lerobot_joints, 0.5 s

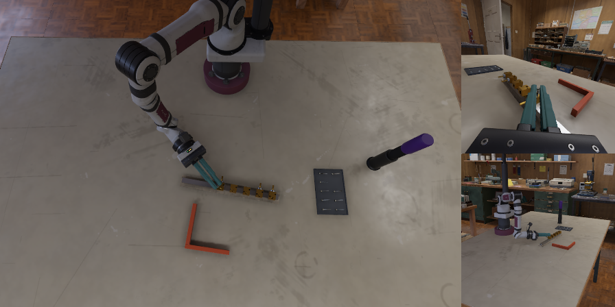R joints 37 71 113 70 104 -37, 426 -27 58, 76 65 -9, 65 -76 1, 6. Camera 559 9 781, -30 1 -95, -1 100 1
{"j1.pos": 37.5, "j2.pos": 70.8, "j3.pos": 112.9, "j4.pos": 70.2, "j5.pos": 103.8, "j6.pos": -36.9, "grip.pos": 7}

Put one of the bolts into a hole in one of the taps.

{"j1.pos": 37.4, "j2.pos": 72.4, "j3.pos": 112.2, "j4.pos": 70.7, "j5.pos": 104.1, "j6.pos": -37.9, "grip.pos": 26}
